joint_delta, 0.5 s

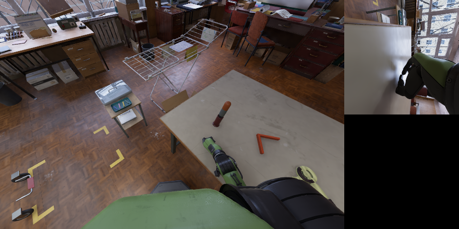R joints -29 21 111 -20 -41, 393 -286 768, 57 -53 -63, 71 71 4, 8, tips 18 31 106, 18 64 107, 7 45 63, -10 43 56. Torso joints 721. Base. Head -5 54. Camera 123 -7 1467, 59 -5 -81, -9 -100 0

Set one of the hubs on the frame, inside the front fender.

R501528512481714492t501506497i501494498m500500500r500499500 B500500500
